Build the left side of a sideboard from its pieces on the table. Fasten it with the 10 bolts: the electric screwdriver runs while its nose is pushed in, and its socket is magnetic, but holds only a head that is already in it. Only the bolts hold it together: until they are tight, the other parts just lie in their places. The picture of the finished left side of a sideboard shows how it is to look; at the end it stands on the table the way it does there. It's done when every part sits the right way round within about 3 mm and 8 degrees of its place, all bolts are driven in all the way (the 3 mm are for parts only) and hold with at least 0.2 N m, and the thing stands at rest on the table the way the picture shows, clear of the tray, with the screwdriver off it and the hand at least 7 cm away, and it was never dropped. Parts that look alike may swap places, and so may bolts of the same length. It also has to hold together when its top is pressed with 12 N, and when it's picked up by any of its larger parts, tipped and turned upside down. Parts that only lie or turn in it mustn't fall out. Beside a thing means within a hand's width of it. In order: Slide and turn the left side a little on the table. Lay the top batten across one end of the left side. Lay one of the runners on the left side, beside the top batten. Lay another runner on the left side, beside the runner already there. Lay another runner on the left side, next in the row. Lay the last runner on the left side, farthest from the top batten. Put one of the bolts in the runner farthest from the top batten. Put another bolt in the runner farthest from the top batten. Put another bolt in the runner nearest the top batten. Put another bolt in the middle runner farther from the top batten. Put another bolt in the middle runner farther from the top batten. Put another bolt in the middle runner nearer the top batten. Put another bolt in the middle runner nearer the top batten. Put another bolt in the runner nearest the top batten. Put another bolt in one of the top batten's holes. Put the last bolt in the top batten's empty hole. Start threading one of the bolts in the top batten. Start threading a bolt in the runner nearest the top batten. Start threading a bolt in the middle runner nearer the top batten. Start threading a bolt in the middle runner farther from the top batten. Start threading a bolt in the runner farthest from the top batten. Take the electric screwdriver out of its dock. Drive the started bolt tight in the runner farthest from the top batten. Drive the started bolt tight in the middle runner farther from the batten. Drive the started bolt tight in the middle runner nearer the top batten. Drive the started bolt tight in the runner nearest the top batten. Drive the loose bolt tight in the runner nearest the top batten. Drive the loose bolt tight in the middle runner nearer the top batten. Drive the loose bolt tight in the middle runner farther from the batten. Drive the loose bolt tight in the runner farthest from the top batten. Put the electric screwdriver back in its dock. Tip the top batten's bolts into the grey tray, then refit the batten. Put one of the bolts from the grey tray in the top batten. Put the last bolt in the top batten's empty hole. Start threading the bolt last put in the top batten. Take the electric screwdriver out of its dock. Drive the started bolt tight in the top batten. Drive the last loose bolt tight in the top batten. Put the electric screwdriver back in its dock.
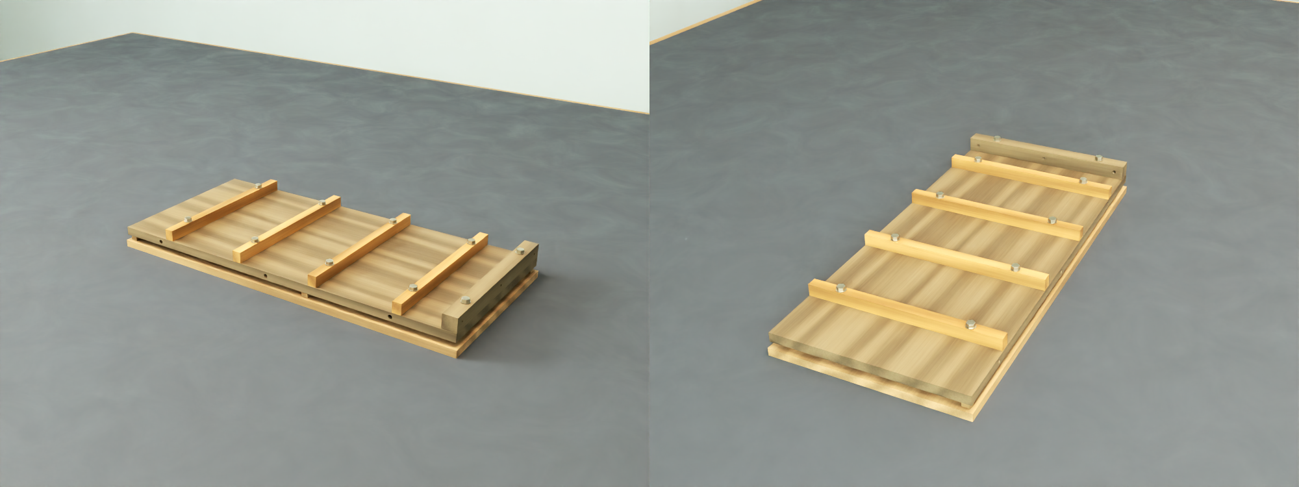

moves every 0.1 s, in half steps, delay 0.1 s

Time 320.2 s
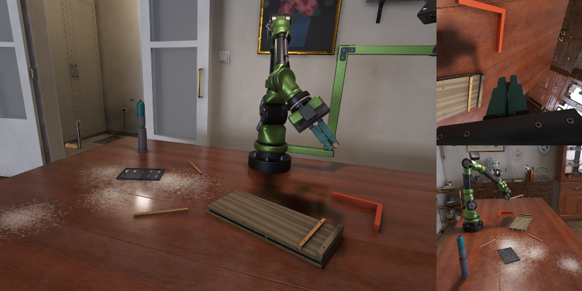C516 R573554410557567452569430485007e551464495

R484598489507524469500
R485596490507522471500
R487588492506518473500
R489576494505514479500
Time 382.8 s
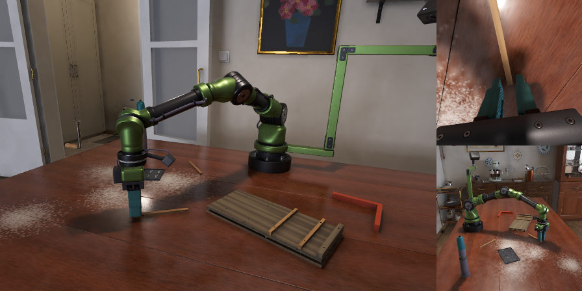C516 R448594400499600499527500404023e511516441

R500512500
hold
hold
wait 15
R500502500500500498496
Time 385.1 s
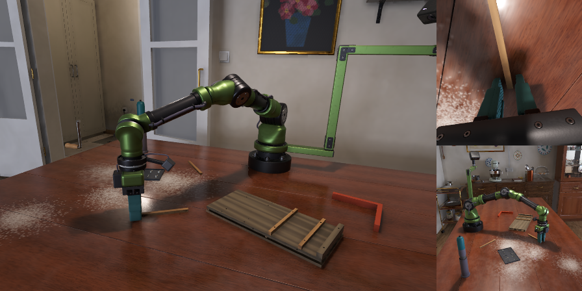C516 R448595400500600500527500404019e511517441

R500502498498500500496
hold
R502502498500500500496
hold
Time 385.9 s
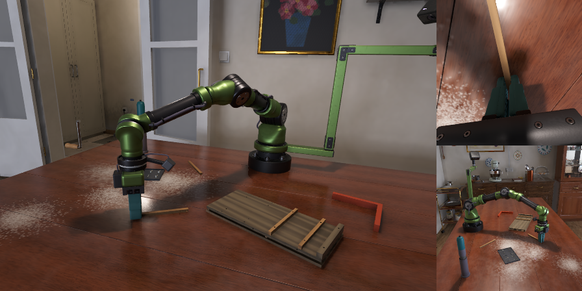C516 R448595400500600500527500404009e511516441

hold
R500502500500500500506
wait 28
R500498500
R500492500
R500480500500502500500
R504470503498506500500
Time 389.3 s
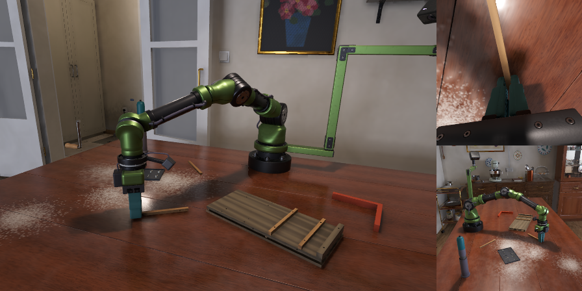C516 R448594400500600499527499404009e511516441

R518466503497514495500
R534468505493524491500e528462501
R551472508492536487500
R567480509491548480500
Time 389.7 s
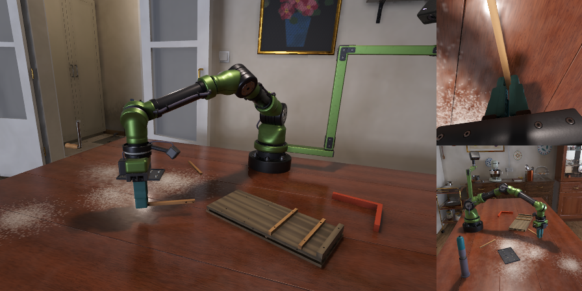C516 R456587401506600494508493401009e517507442

R577484510490554476500
R579484513490554474500
R579482513495554471500
R581482511497556469500
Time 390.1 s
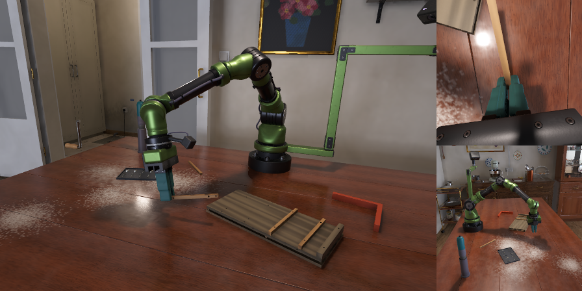C516 R473583404520596482466489407009e526496445

R581484511497554467500
R579484511500552465500
R579484513502552464500
R581486513504550462500
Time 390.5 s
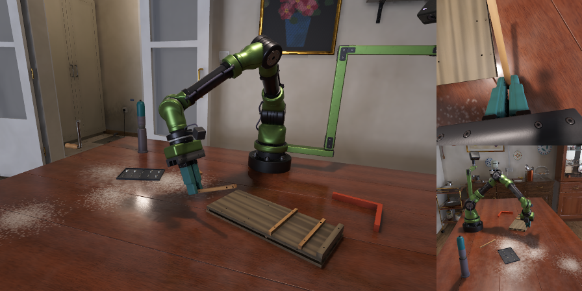C516 R491579406533589470429502429009e533487449

R581492511504548460500e531480511
R582498509507548459500
R581504511509546457500
R581506513511542457500
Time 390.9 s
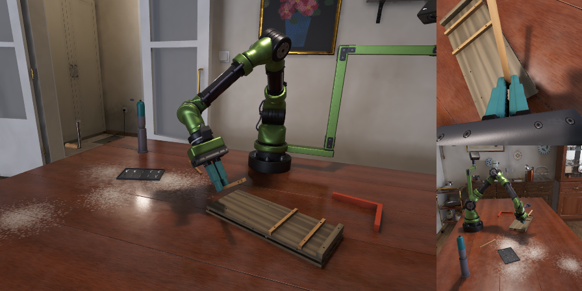C516 R507579409545580461414526456009e538484451

R583506511513542456500
R583506511514540454500
R583506513514538454500
R581508515516536452500
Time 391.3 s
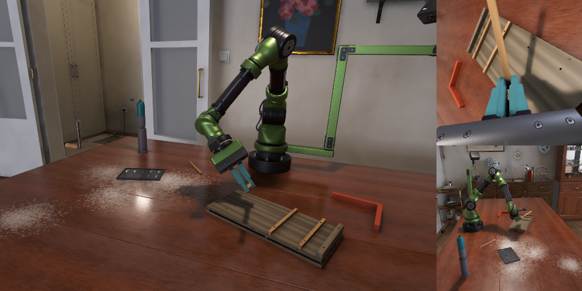C516 R528580412557565450422562492009e543482452

R581508515518532450500
R581506515518530450500
R573508514518526454500
R563512510517522458500
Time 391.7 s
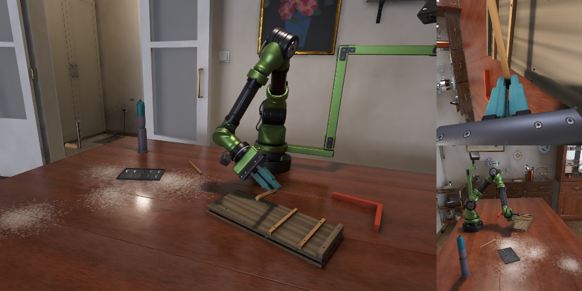C516 R543581415565551444447584515009e544483451

R545518507513514470500
R528522504507508481500
R514524502504504490500
R506524501e498526477
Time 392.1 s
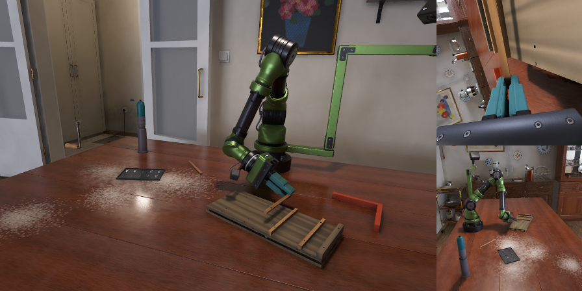C516 R553586416569542442468591527009e542490444

R500520498
R500512498
R500506500
hold
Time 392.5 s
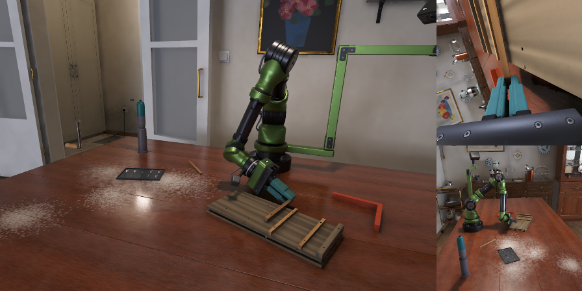C516 R553589416569542442468591527009e542493442

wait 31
R500502500
R500504500
R500506500
R500506500
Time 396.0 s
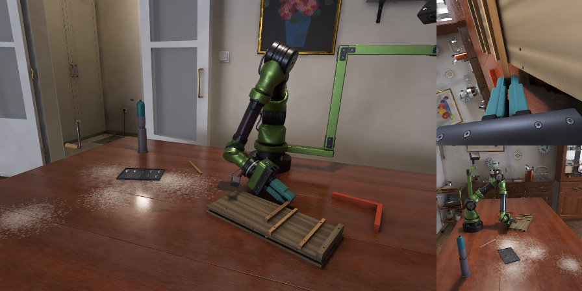C516 R553590416569542442468591527009e542494441

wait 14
R500504500502500500514
R500504500502500500510
hold
hold
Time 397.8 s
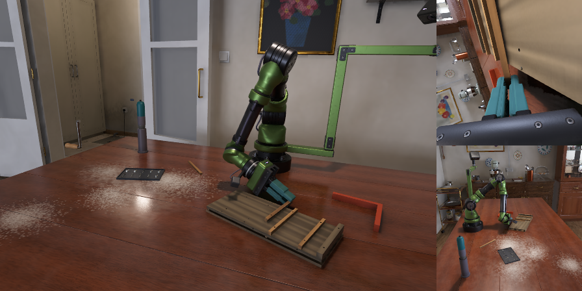C516 R553590416569541441468591526009e541494441

hold
hold
hold
hold
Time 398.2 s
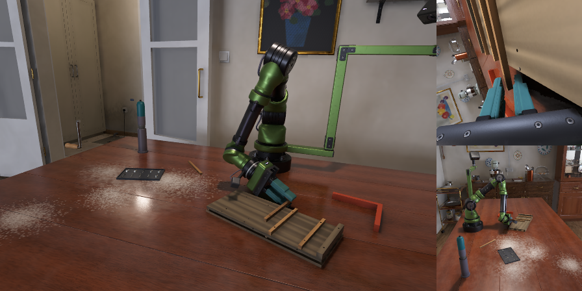C516 R553591416569542442468591527019e541494441

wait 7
R502500500502500502500
R502500500507500507500
R500502500514500516500
R500504500522500526500
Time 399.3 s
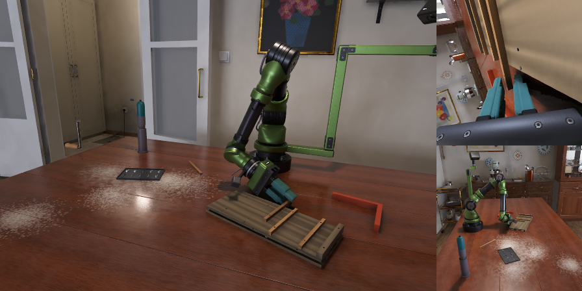C516 R553591416568547443464588530019e547491442

R498504500531500533505
R498502500536500540500
R498502502539500545500
R498502502539502545500
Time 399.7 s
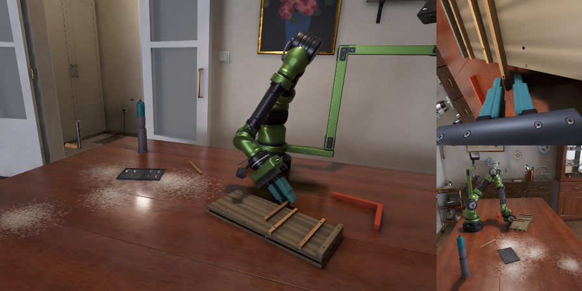C516 R553591416551576459442565549019e568482453

R498500502539502545500e576484555
R498496502539500545500e555488547
R495492495538500543500e544498531
R490490488532502538500e531508511
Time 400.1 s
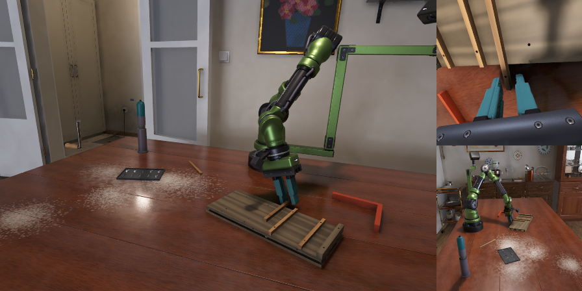C516 R552591416520597485426525562024e581480463

R479492478525502530500e520516489
R471494467517500521500
R464500460508500511500
R460504457504502503500
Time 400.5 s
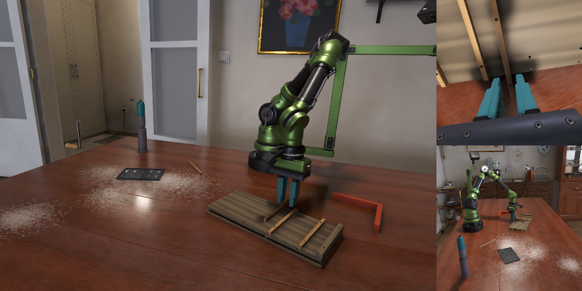C516 R546589410500600501423499564024e584485458

R466506462
R474508473
R484508483
R493506493
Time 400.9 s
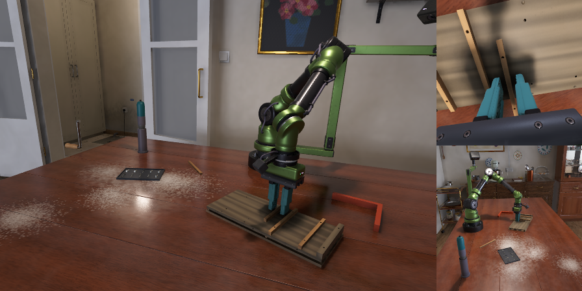C516 R540590403499600502424498565024e581489452

R498504498
hold
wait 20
R500504500500500502496
hold
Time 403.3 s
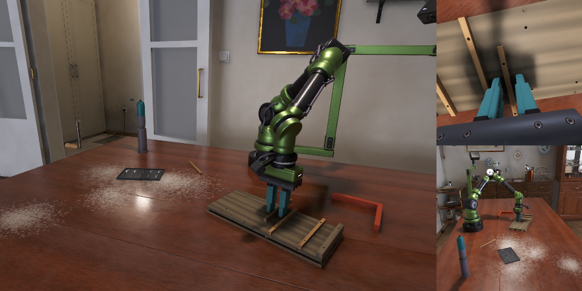C516 R539591402500600502424499565024e581490451

hold
hold
R498504502500500500496
hold
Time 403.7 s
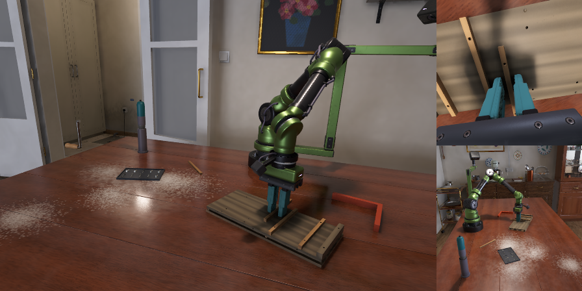C516 R539591402499600501424499565016e581490451

R498504502502500500496
hold
R500504502500502500497
hold
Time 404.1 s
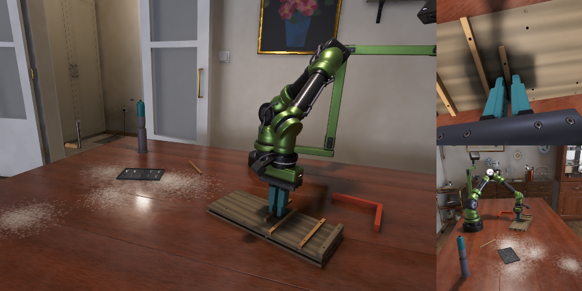C516 R539591402500600501423499564010e581490451

R497504504502500502497
hold
hold
hold
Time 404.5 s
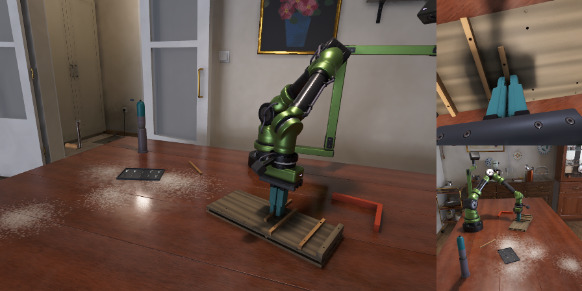C516 R539591402499600501423498564007e581490451

R500504502500502500497
hold
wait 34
R500500502
R500496502
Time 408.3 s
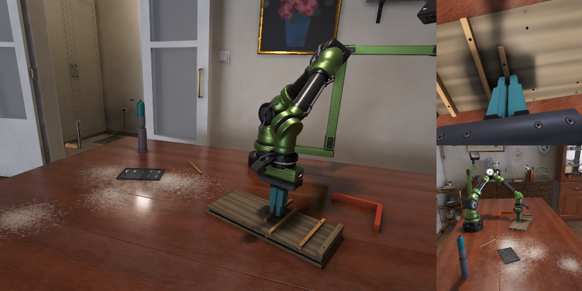C516 R539591402499600501424499565006e581490451

R496488501
R488478498
R476474496
R461478494
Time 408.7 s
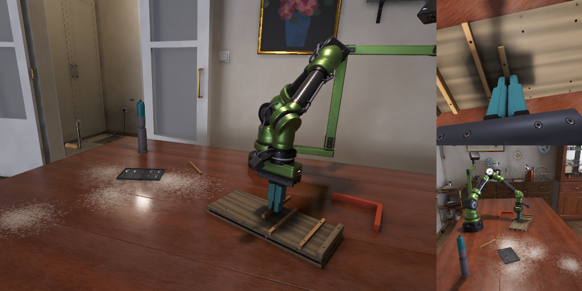C516 R537587402499600501424499565006e580488452

R450488494
R454504495
R466514495
R482518497
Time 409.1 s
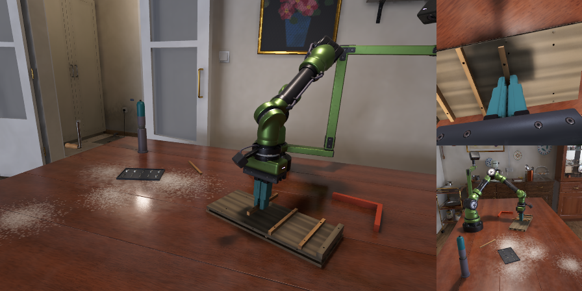C516 R527587400499600502424498565006e574490448

R492518501
R498514502
R500508502
hold
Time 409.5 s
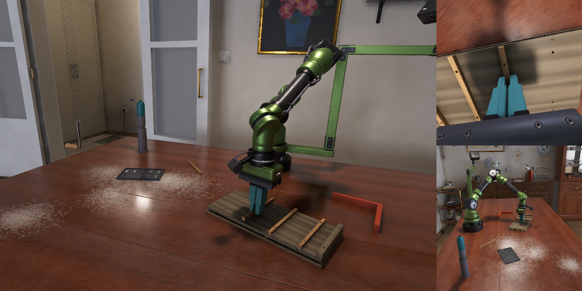C516 R526590401499600501424498565006e573491446

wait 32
R500500498
hold
R500502498
R500504500
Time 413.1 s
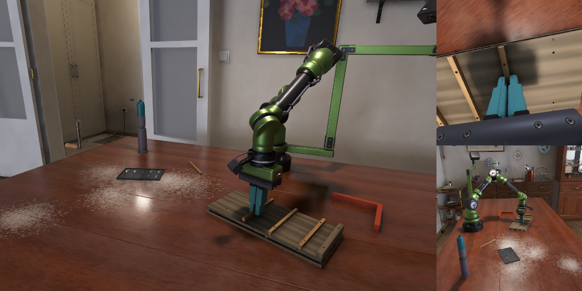C516 R526590400499600501424498565006e573491446

R500504500
R500504500
R500504500
hold
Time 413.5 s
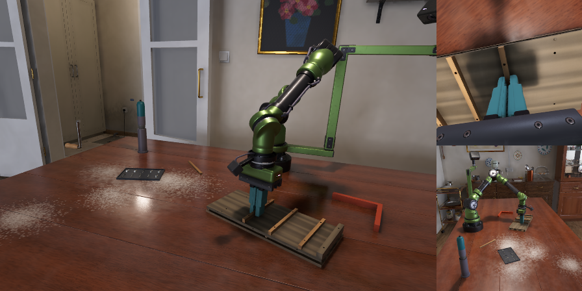C516 R526591400499600501424498565006e573492446

R500504500
R500506500
R500500500
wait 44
R500500500500500500513
hold
hold
hold
hold
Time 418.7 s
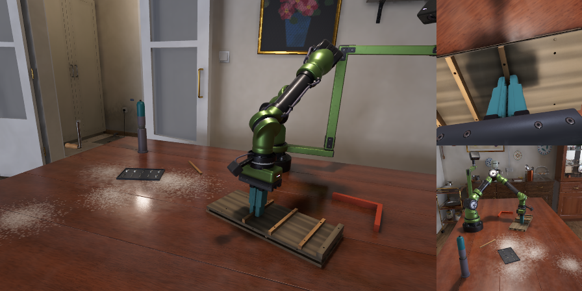C516 R526591401499600501424498565011e573492446

hold
hold
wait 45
R500496500
R500490500
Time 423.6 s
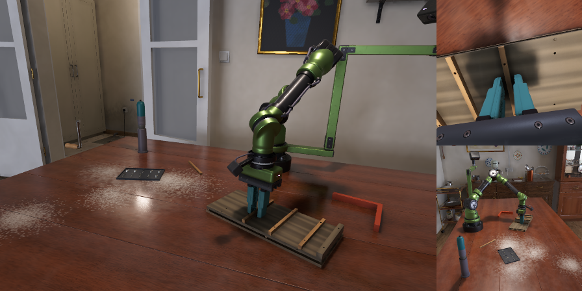C516 R526591401499600501424498565019e573492446

R497482506500498498500
R492474515501494496504
R480472533501486494500
R469474552502480490500
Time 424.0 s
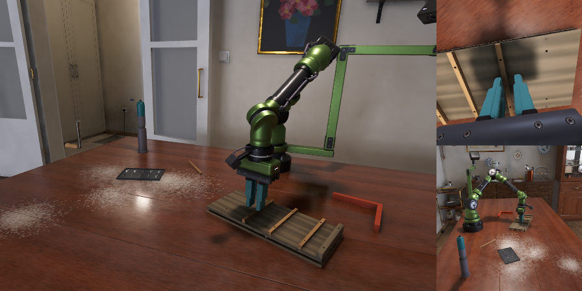C516 R524585404502600502421500561019e571487449

R458478570502472488500
R450482581501466484500
R447484589499464482500
R448484593499466482500
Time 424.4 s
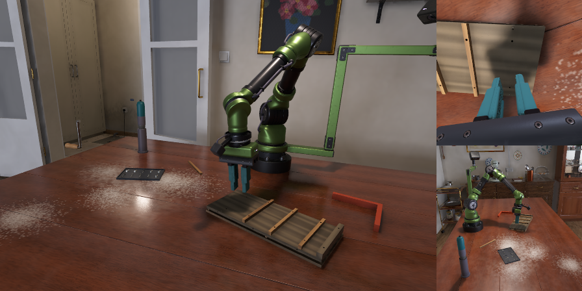C516 R513581422513599503409510540023e558479456

R447482593497464483500
R445482590497464483500
R445492590495464483500
R445502592495464481500
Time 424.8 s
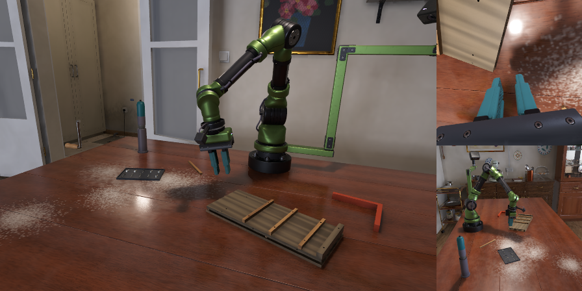C516 R501578442525597505404524514023e544475463

R445508590493466481500
R444514586491466482500
R442516586491466482500
R443516588491466482500
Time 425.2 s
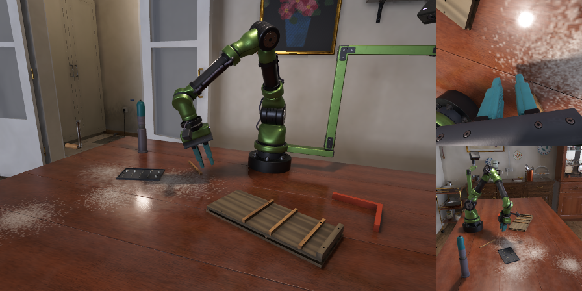C516 R489580462537592507408538488023e528478463

R445518588489468482500
R450518583489470482500
R461518569490476486500
R472518550491482491500
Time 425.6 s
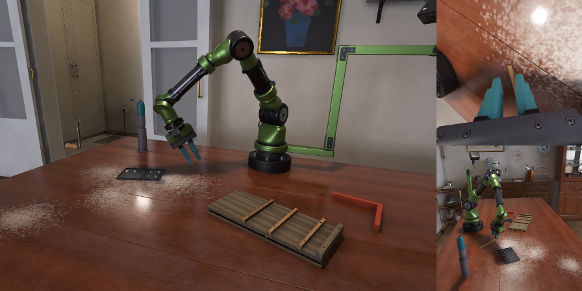C516 R478584479548587509419548465023e511486467

R483516530495488493500
R492514513
R497508504
hold
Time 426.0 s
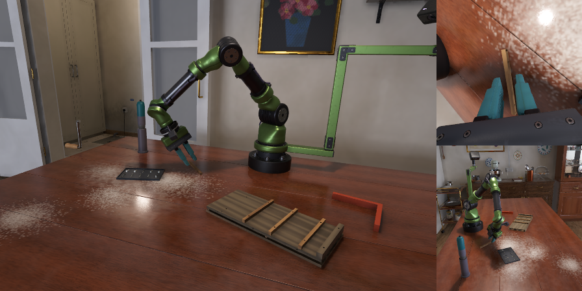C516 R476587484550586509423550460023e506489468

R500500500
hold
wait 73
R505492495499500506500
R512484490497500516500
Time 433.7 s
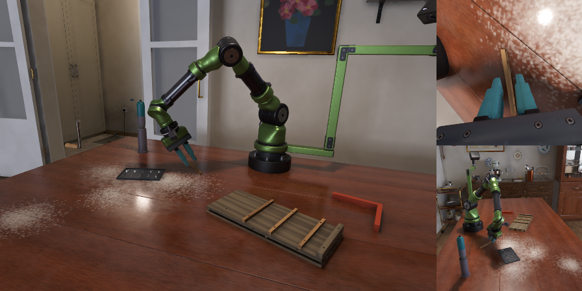C516 R476587483550586510422549460023e507489468

R521480481496500528500
R528478474494500539500
R531494469492500547500
R531516469490500549500
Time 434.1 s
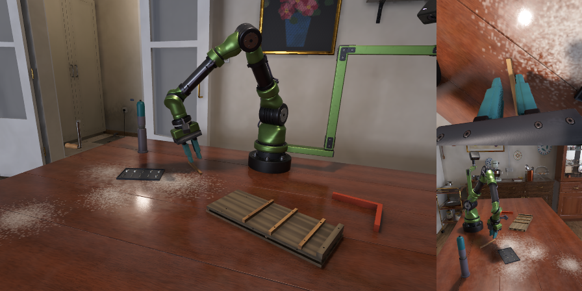C516 R482583478522597505412522458023e526474473

R524534476491500541500
R515544484495500530500
R507542493499500516500
R502534500
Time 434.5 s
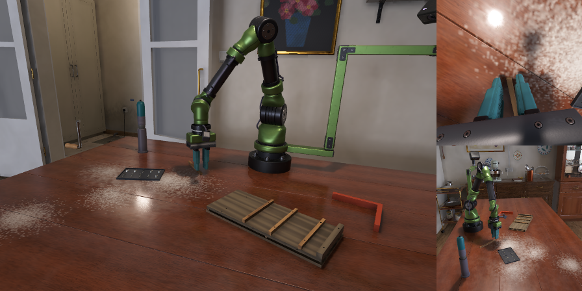C516 R486592474499600500409499458023e532471474

R500522500
R500512500
R500506502
R500502500
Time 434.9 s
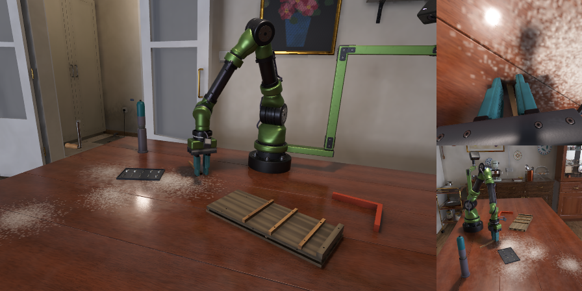C516 R486595474499600501409499458023e530473473

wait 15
R500500500500500500496
hold
hold
hold
